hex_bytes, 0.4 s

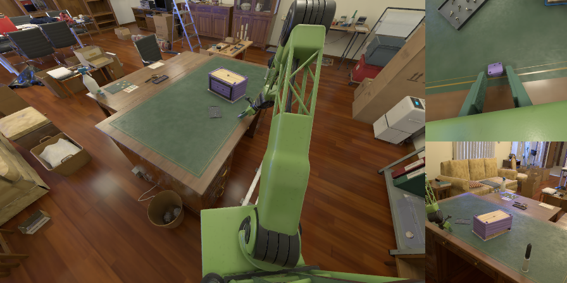R 222 720 865, -53 80 28, 47 0 88, 39. Base. Head -5 50. Camera 737, 0 77 64, 100 0 0

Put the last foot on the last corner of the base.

7D37FC841800800800A0E800800800800800
